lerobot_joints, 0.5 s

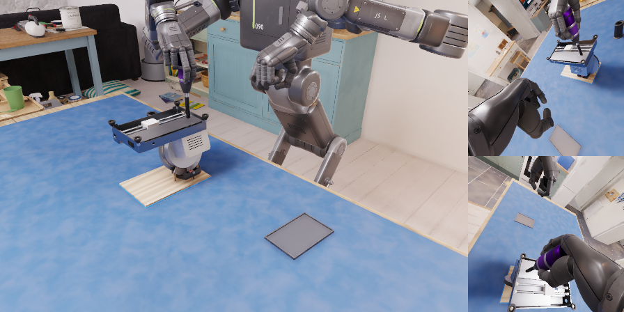R joints 64 13 -44 96 69 -92 -5, 449 33 314, -6 2 -100, 34 94 0, 27, tips 14 28 124, 25 70 125, 6 71 125, -10 43 56, -22 42 51. L joints 68 80 -54 121 90 -67 6, 401 296 322, 0 0 -100, -82 57 0, 3, tips 18 -33 106, 18 -60 108, 7 -43 74, -10 -40 66, -22 -39 59. Torso joints 342. Base. Camera 1058 834 621, -62 -62 -49, -71 70 0
{"right_j1.pos": 63.7, "right_j2.pos": 12.9, "right_j3.pos": -43.9, "right_j4.pos": 96.1, "right_j5.pos": 68.8, "right_j6.pos": -91.7, "right_j7.pos": -4.5, "right_grip.pos": 29, "right_thumb_x.pos": 14.2, "right_thumb_y.pos": 27.8, "right_thumb_z.pos": 124.0, "right_index_x.pos": 25.1, "right_index_y.pos": 69.9, "right_index_z.pos": 125.0, "right_middle_x.pos": 6.2, "right_middle_y.pos": 70.6, "right_middle_z.pos": 124.8, "right_ring_x.pos": -10.0, "right_ring_y.pos": 42.9, "right_ring_z.pos": 56.3, "right_little_x.pos": -21.9, "right_little_y.pos": 41.7, "right_little_z.pos": 51.3, "left_j1.pos": 68.2, "left_j2.pos": 79.7, "left_j3.pos": -54.1, "left_j4.pos": 121.0, "left_j5.pos": 90.1, "left_j6.pos": -66.9, "left_j7.pos": 5.9, "left_grip.pos": 4, "left_thumb_x.pos": 17.5, "left_thumb_y.pos": -33.4, "left_thumb_z.pos": 106.3, "left_index_x.pos": 18.2, "left_index_y.pos": -60.5, "left_index_z.pos": 107.9, "left_middle_x.pos": 6.6, "left_middle_y.pos": -43.2, "left_middle_z.pos": 73.7, "left_ring_x.pos": -10.0, "left_ring_y.pos": -40.3, "left_ring_z.pos": 66.2, "left_little_x.pos": -21.6, "left_little_y.pos": -39.3, "left_little_z.pos": 59.5, "t1.pos": 342.1, "forward.pos": 0.0, "left.pos": 0.0, "turn_left.pos": 0.0}

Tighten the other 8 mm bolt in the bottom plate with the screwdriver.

{"right_j1.pos": 63.7, "right_j2.pos": 12.9, "right_j3.pos": -43.9, "right_j4.pos": 96.1, "right_j5.pos": 68.8, "right_j6.pos": -91.7, "right_j7.pos": -4.5, "right_grip.pos": 13, "right_thumb_x.pos": 18.1, "right_thumb_y.pos": 59.8, "right_thumb_z.pos": 110.9, "right_index_x.pos": 22.6, "right_index_y.pos": 55.9, "right_index_z.pos": 121.2, "right_middle_x.pos": 5.1, "right_middle_y.pos": 51.8, "right_middle_z.pos": 116.9, "right_ring_x.pos": -10.0, "right_ring_y.pos": 42.9, "right_ring_z.pos": 56.1, "right_little_x.pos": -21.6, "right_little_y.pos": 41.6, "right_little_z.pos": 51.6, "left_j1.pos": 68.2, "left_j2.pos": 79.7, "left_j3.pos": -54.1, "left_j4.pos": 121.1, "left_j5.pos": 90.1, "left_j6.pos": -66.9, "left_j7.pos": 5.8, "left_grip.pos": 4, "left_thumb_x.pos": 17.3, "left_thumb_y.pos": -33.3, "left_thumb_z.pos": 106.7, "left_index_x.pos": 18.3, "left_index_y.pos": -60.0, "left_index_z.pos": 107.8, "left_middle_x.pos": 5.8, "left_middle_y.pos": -43.5, "left_middle_z.pos": 73.6, "left_ring_x.pos": -10.1, "left_ring_y.pos": -39.9, "left_ring_z.pos": 65.4, "left_little_x.pos": -21.5, "left_little_y.pos": -39.5, "left_little_z.pos": 59.9, "t1.pos": 342.1, "forward.pos": 0.0, "left.pos": -0.2, "turn_left.pos": 0.0}
